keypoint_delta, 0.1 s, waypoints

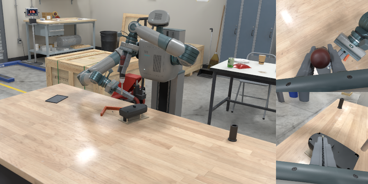R -18 606 1734, 88 42 -20, -23 1 -97, 2. L -82 421 1668, -28 94 -20, -56 1 83, 33. Camera 730, 1 31 95, 100 -3 0

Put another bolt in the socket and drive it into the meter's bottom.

R442476466519447532527447540 L509420522509501486490501515
